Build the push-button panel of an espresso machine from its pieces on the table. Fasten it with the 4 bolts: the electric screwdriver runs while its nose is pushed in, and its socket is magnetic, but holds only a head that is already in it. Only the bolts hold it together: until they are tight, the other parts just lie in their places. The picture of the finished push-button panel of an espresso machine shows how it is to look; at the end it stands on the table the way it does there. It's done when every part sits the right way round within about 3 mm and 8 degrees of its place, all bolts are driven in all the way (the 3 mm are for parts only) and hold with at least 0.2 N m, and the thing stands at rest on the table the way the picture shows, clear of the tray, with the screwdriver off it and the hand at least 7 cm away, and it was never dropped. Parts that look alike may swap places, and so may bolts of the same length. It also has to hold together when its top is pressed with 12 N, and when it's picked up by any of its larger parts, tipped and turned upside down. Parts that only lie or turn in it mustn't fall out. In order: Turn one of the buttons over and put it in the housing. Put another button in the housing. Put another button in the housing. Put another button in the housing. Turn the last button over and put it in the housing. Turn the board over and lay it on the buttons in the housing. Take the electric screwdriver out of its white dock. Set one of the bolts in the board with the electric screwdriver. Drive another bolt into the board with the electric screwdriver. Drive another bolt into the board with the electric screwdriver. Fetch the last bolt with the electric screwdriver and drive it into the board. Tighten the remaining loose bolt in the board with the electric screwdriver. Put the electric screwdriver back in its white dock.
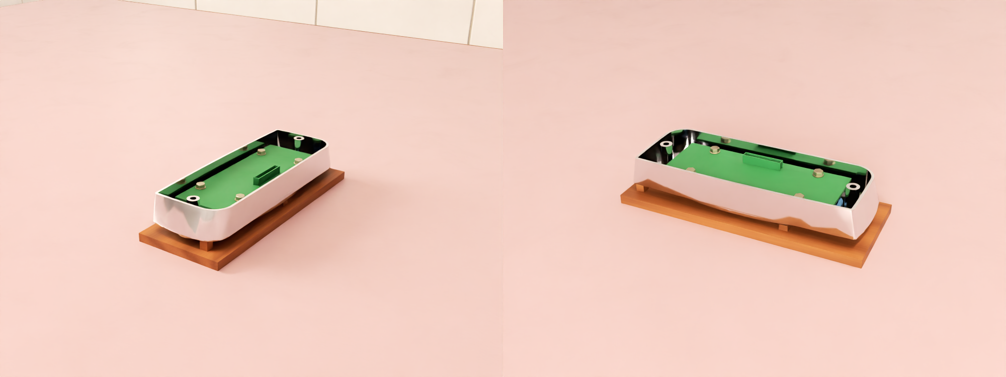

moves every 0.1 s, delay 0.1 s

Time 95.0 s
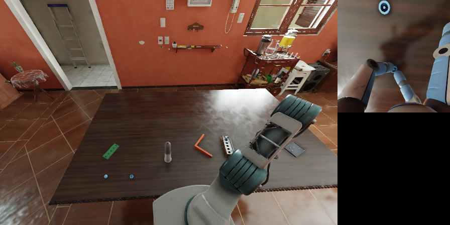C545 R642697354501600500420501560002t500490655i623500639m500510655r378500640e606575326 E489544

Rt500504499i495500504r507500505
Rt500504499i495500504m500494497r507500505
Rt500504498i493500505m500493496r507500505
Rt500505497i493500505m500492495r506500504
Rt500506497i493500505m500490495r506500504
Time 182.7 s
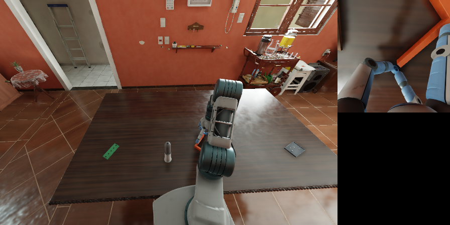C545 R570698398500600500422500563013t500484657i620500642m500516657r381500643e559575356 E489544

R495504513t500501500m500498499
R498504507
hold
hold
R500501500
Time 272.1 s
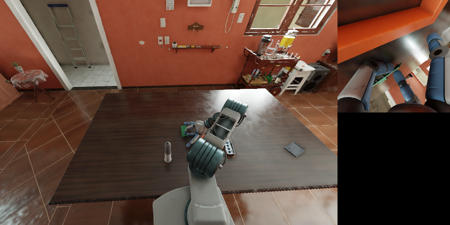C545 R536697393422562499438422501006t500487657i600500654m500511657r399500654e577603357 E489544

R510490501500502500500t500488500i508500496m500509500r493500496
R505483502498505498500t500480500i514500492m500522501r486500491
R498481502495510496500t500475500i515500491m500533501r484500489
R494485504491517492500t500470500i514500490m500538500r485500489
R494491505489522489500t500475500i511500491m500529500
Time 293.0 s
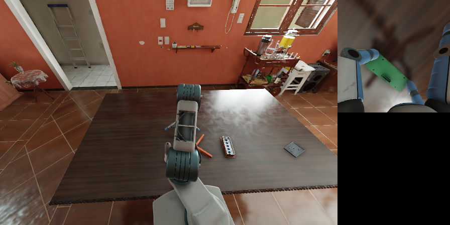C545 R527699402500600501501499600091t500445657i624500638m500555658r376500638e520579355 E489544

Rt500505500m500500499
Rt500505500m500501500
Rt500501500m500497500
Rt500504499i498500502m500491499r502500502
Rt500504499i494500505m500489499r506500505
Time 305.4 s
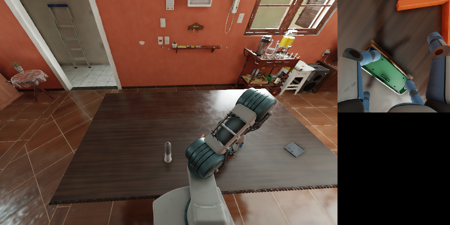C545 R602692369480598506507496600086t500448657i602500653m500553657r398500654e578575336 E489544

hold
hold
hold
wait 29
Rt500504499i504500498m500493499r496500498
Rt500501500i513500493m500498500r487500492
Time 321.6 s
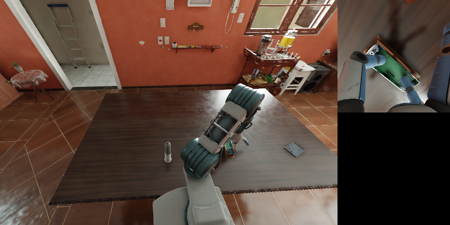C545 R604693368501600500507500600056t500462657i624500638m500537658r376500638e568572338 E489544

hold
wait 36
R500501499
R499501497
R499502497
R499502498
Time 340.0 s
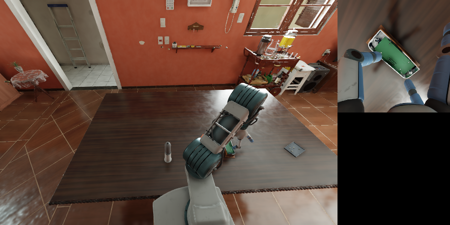C545 R609689370501600501507499600074t500454657i624500638m500547658r376500638e570572338 E489544

R498511496t500512500m500487500
R500505497t500512500m500487500
R500502496t500504499i499500501m500494498r500500501
R500501496t500513495i495500504m500479492r503500503
R500501497t500523489i493500506m500465481r506500505
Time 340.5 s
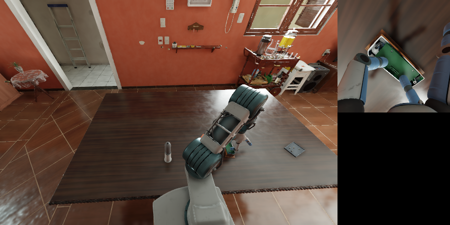C545 R608693368501600501507499600042t500470657i624500638m500531657r376500638e571573338 E489544

R500501498t500527486i493500506m500462476r507500506
Rt500517491i493500505m500475484r507500505
Rt500483510i506500495m500524514r495500496
hold
hold
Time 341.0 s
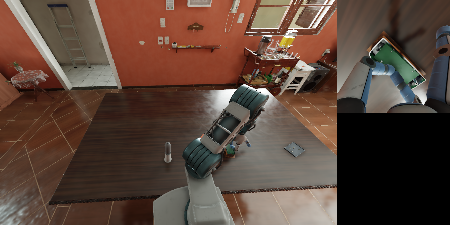C545 R608693367501600501507499600000t500488650i616500644m500504645r383500644e571573338 E489544

Rt500494502
hold
Rt500496501
hold
Rm500501500
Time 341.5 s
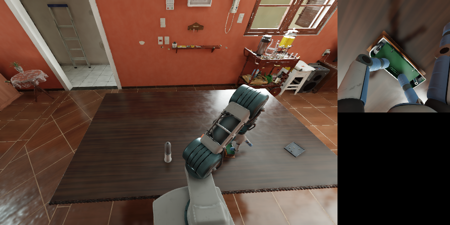C545 R609693367501600501507499600035t500473657i624500638m500527658r376500638e571573338 E489544

hold
Rt500500501
hold
Rt500501500
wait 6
R500501500
hold
Rt500499500
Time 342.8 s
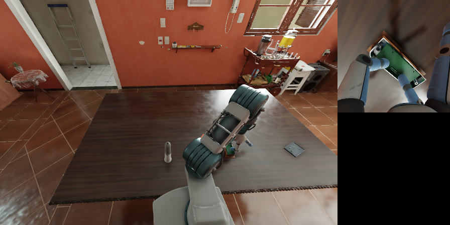C545 R608693367501600501507499600036t500473657i624500638m500528657r376500638e571573338 E489544

hold
hold
hold
hold
hold
Rt500500501
hold
hold
hold
hold
hold
hold
Rt500499500
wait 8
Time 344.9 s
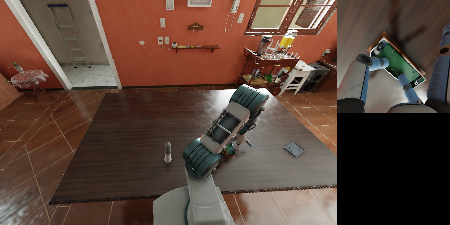C545 R608693367501600501507499600036t500472657i624500638m500528657r376500638e571573338 E489544

hold
hold
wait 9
R500499500
R499494501t500501500
R500488503t500490500m500510500
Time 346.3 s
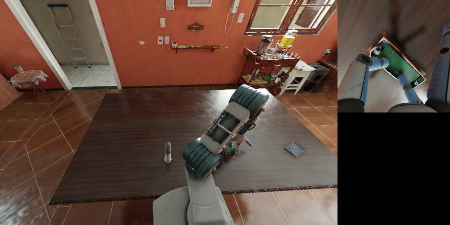C545 R608693367501600501507499600037t500472657i624500638m500528657r376500638e571573337 E489544

R503482509t500478500m500522500
R506480513t500471500m500529500
R507484514
R506490512
R503495507
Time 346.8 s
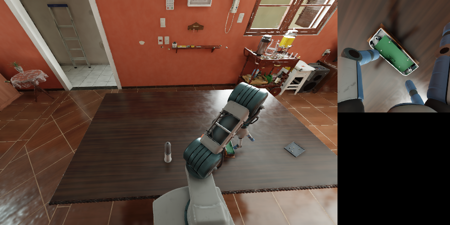C545 R611684372501600501507499600093t500443658i624500638m500555658r376500638e569570337 E489544

hold
hold
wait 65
Rt500497501i498500502m500504501r502500502
Rt500487502i490500508m500513502r510500508
Rt500479502i479500515m500525502r521500515
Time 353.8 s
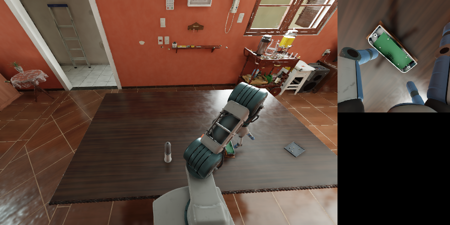C545 R611683373501600501507499600098t500441658i624500638m500558658r376500638e569570338 E489544

Rt500473500i473500516m500528500r527500516
Rt500477498i478500512m500524498r522500512
hold
hold
hold
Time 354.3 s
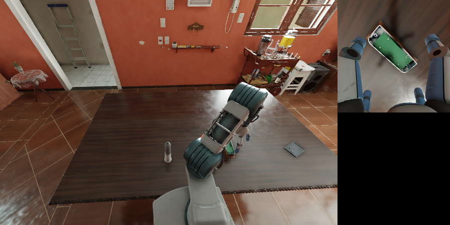C545 R611683373501600501507499600160t500408658i596500656m500591658r404500656e569570338 E489544

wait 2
R500500501
R499499503
R497498505500501500500
R495497508500502500500
R493497510500502500500e500496504
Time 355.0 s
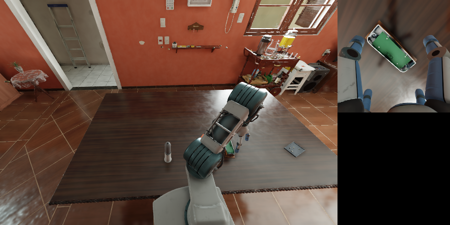C545 R610683374501600501509499600160t500407658i594500657m500594658r406500657e568571338 E489544

R491496512500502500500
R491495513500503500500e501495503
R488494515500503500500
R487494514500503501500e500494503
R484493514500504501500e500492502
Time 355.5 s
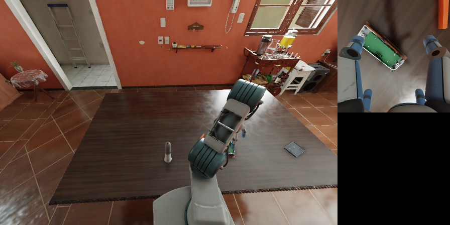C545 R605680381501600501513499599160t500407658i594500657m500594658r406500657e567568341 E489544

R483493513500505500500e500492500
R481493512500504500500e498493499
R479492510500504500500e498492497
R477492508500505501500e498492495
R476492505500505501500e499492493
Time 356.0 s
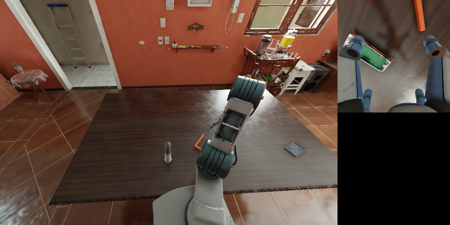C545 R595676388501600500522499598160t500407658i594500657m500594658r406500657e567564340 E489544

R475491502500505500500e498492490
R475492498500505500500e498493488
R474492495500505501500e499493486
R474492493500505501500e500493484
R474493489500505501500e500493482
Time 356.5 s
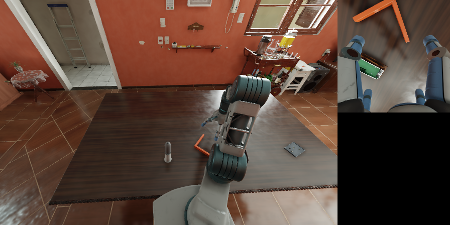C545 R583673388501600501530499595160t500407658i594500657m500594658r406500657e565561335 E489544

R474494486500505501500e500494480
R475493483500505501500e500494479
R476494481500505500500e501495478
R477494479500505500500e502495478
R478495478500505501500
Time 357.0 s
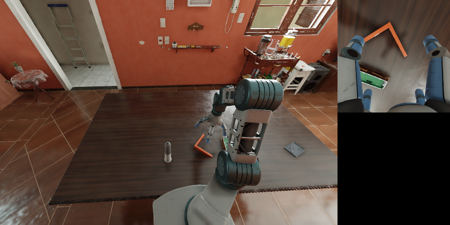C545 R569669380501600501540499592160t500407658i594500657m500594658r406500657e565557324 E489544

R480495478499504501500e502496479
R481496479499503501500
R484496478500503501500e503498480
R485497480500503500500
R487497481499503500500e503499484
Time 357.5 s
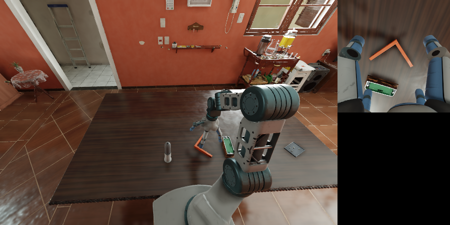C545 R558667367500600501547499588160t500407658i594500657m500594658r406500657e566555311 E489544

R489498483499503501500
R492498485
R493498489500501500500
R495499492500501500500
R497499495500501500500
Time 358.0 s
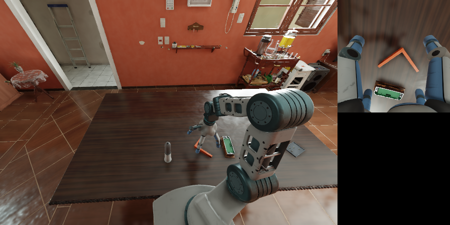C545 R553665360500600501551499586160t500407658i594500657m500594658r406500657e566554306 E489544

hold
R499500499
hold
R500500500
hold
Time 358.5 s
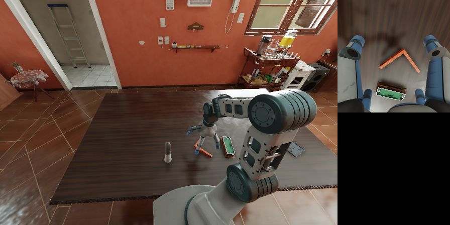C545 R553665358500600501551499586160t500407658i594500657m500594658r406500657e566554305 E489544

hold
hold
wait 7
R496500499t500509500i490500500m500490500r510500500
R486501497t500512500i487500500m500488500r513500500
R476501494t500511500i488500500m500489500r512500500
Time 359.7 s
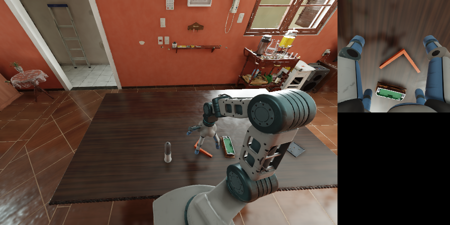C545 R552665358500600501551499586160t500409658i592500657m500592658r408500657e566554305 E489544

R469502492t500511500i489500500m500490500r512500500e492502500
R465503490t500511500i488500500m500490500r512500500
R464503489t500511500i488500500m500490500r512500500
R464503491t500504500i496500500m500490500r505500500
R464504491t500504500i495500500m500497500r505500500
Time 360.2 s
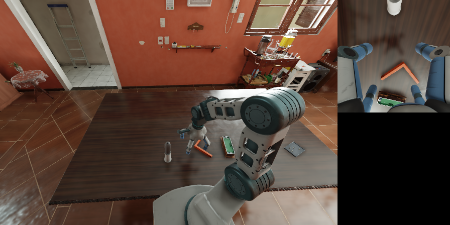C545 R534666354500600501551499586124t500429658i571500658m500573658r429500658e559554306 E489544

R464504491t500503500m500497500
R465503491t500501500i497500500
R465502492t500509500i484500500m500484500r516500500
R466502492t500518499i472500498m500471498r529500498
R467503493t500500499i502500500m500500499r498500500
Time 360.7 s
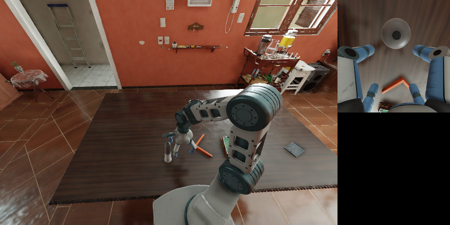C545 R517668349500600501552499586115t500433658i566500658m500567658r435500658e552554309 E489544

R470502493i511500500
R474500494m500516500
R477499495t500496500
R483499496
R491500498
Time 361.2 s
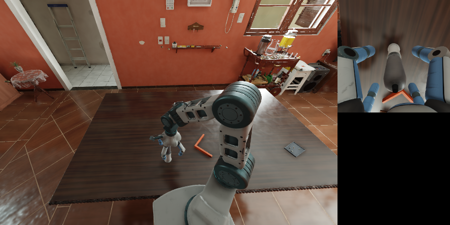C545 R502669346500600501551500586113t500433657i566500658m500566658r434500658e544555312 E489544

hold
hold
hold
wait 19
Rt500511500i490500500m500490500r510500500
R499499500t500513500i489500500m500488500r511500500
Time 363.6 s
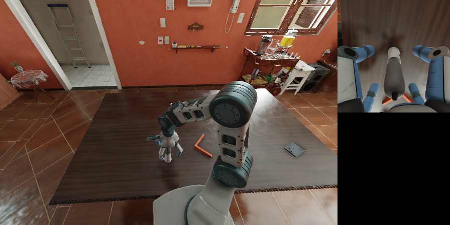C545 R500669345499600501551500586115t500433657i567500658m500567658r433500658e543555313 E489544

R499499501t500505500i496500500m500496500r504500500
Rt500505500i495500500m500495500r505500500
Rt500505500i495500500m500495500r505500500
Rt500505500i495500500m500495500r505500500
Rt500505500i495500500m500495500r505500500
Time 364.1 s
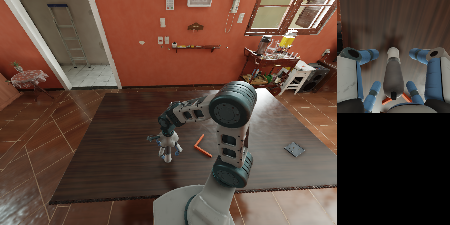C545 R500668346499600501551500586092t500445657i557500658m500557658r443500658e542555313 E489544

Rt500505500i495500500m500495500r505500500
Rt500505500i495500500m500495500r505500500
Rt500505500i495500500m500495500r505500500
Rt500505500i494500500m500495500r506500500
Rt500505500i494500500m500494500r506500500
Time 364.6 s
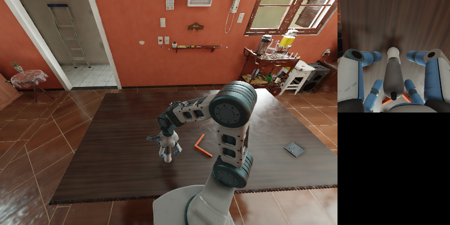C545 R500668346499600501551500586077t500453657i549500658m500549658r451500658e542555313 E489544

Rt500505500i494500500m500494500r506500500
Rt500505500i494500500m500494500r506500500
Rt500505500i494500499m500494499r506500499
Rt500505500i494500500m500494500r506500500
Rt500505500i494500500m500494500r506500500
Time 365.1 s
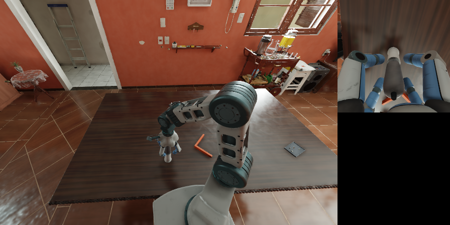C545 R500668346499600501551500586062t500461657i541500658m500542658r458500658e542555313 E489544

Rt500505500i495500500m500495500r505500500
Rt500505500i494500500m500495500r506500500
Rt500505500i494500500m500495500r506500500
Rt500505500i495500500m500495500r505500500
Rt500505500i494500500m500495500r505500500
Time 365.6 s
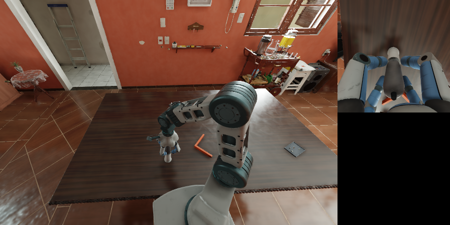C545 R500668346499600501551500586047t500468657i533500658m500534658r467500658e542555313 E489544

Rt500505500i494500500m500495500r505500500
Rt500505500i494500500m500495500r505500500
Rt500501500i494500500m500495500r505500500
Rt500499500i499500500m500495500r505500500
Rm500495500r501500500
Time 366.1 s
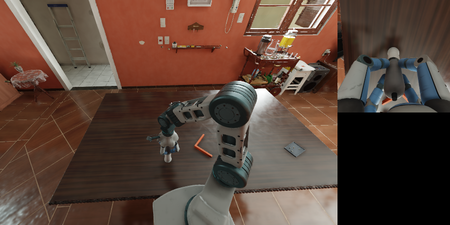C545 R500668346499600501551500586034t500474658i526500658m500527658r474500658e542555313 E489544

Rt500507498i491500496m500493497r508500497
Rt500518492i473500486m500476487r525500487
Rt500528485i460500474m500462474r539500474
Rt500529482i456500469m500458469r543500469
Ri457500470m500459470r542500470
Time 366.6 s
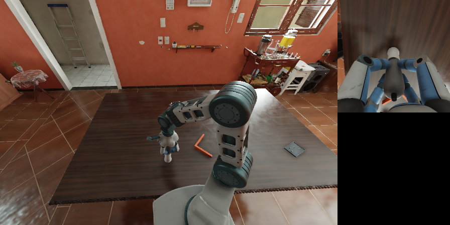C545 R500668346499600501551500586029t500476657i524500657m500523657r476500657e542555313 E489544

hold
Rt500528484
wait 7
Ri457501470
Ri457501470
Ri457501470
Ri457501470r541501471
Ri457501470r541501471
Ri457501470r541501470
Ri457501470r541501470
Ri457501470r541501470
Ri457501470r541501471
Ri457501470r541501471
Ri457501470r541501471
Ri457501470r541501471
Ri457501470r541501471
Ri457502470r541502471
Ri457502470r541502471
Ri457502470r541502471
Ri457502469r541502470
Ri457502469r541502470
Ri457502469r541502470
Ri457502470r541502471
Ri457502469r541502470
Ri457502469r541502470
Ri457502469r541502470
Ri457502469r541502470
R500498500i457502469r541502470
R500490500i457502469r541502470
R500479500i457502469r541502470
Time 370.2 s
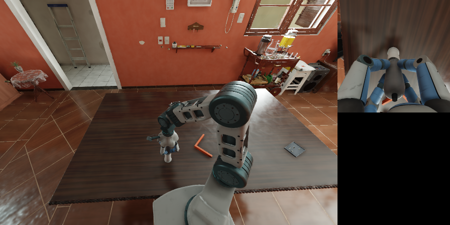C545 R500667345499600501551500586028t500476656i524500657m500523657r476500657e543555312 E489544

R500468500i457502469r541502470
R500462500i457502469m499459470r541502470
R500459500i457503469m499459470r541503470
R501459501i457503469m499459470r541503470
R509464506i457503469m499459470r541503470
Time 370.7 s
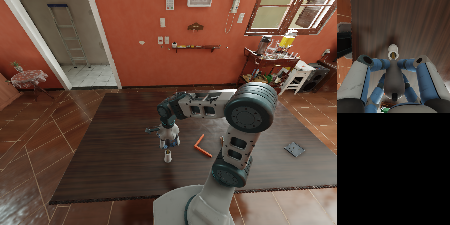C545 R500648346499600501551500586028t500476656i524500657m500523657r477500657e552552306 E489544

R517472514i457503469m499459470r541503470
R525483522i457503469m499459470r541503470
R528493526i457503469m499459470r541503470
R525498523i457503469m499459470r541503470
R518498517t500527484i457503469m499459470r541503470
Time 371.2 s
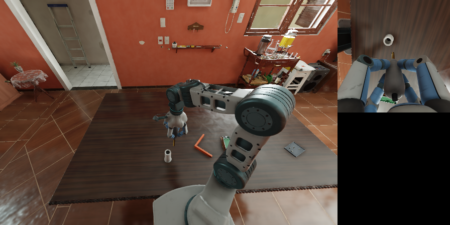C545 R511640355499600501551500586028t500476656i524500657m500523657r477500657e556552304 E489544

R509498509i457503469m499459470r541503470
Ri457503469m499459470r541503470
R500499500i457503469m499459470r541503470
Ri457503469m499459470r541503470
Ri457503469m499459470r541503470
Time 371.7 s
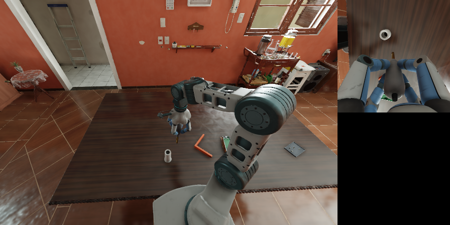C545 R514640358500600501551500586028t500476656i524500657m500523657r477500657e557552305 E489544

Ri457503469m499459470r541503470
Ri457503469m499459470r541503470
Ri457503469m499459470r541503470
Ri457503469m499459470r541503470
Ri457503469m499459470r541503470
Ri457503469m499459470r541503470
Rt500527485i457503469m499459470r541503470
Ri457503469m499459470r541503470
Ri457503469m499459469r541503470
Ri457503469m499459469r541503470
Ri457503469m499458469r541503470
Ri457503469m499459470r541503470
R501499500i457503469m499459470r541503470
Ri457503469m499459470r541503470 B500500501
Ri457503469m499458470r541503470 B500500502
Ri457503469m499458469r541503470 B500500503
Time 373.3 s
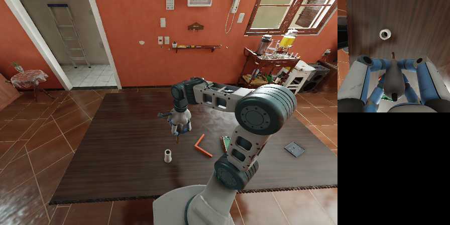C545 R514640358500600501551500586028t500476656i524500657m500523657r477500657e557552304 E489544

R501499500i457503469m499458469r541503470 B500500504
R502499500500501500500i457503469m499458469r542504470 B500500505
R502499500i457504469m499459470r542504470 B500500506
R503499501500501500500i457504469m499459470r542504470 B500500507
R504499501i457504469m499458469r542504470 B500500507
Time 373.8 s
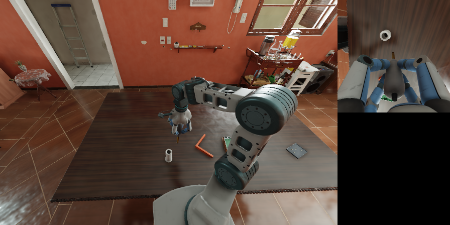C545 R515640359500600501552500585028t500476656i524500657m500523657r477500657e557552304 E489544

R505499501500501500500i457504469m499458469r542504470 B500500507
R505499501500502500500i457504469m499458469r542504470 B500500508
R506499501i457504469m499459470r542504470 B500500509
R506499501500502500500i457504469m499459470r542504470 B500500510
R507499501i457504469m499458469r542504470 B500500510
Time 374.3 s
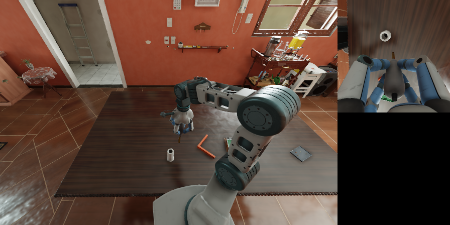C545 R518640359500600501554500584028t500476656i524500657m500523657r477500657e558552304 E489544

R507499501500502500500i457504469m499458469r542504470 B500500511
R508499501500502500500i457504469m499458469r542504470 B500500511
R508499501500502500500t500526485i457504469m499459470r542504470 B500500512
R509499501500502500500i457504469m499459470r542504470 B500500513
R509499501500503500500i457504469m499458469r542504470 B500500514
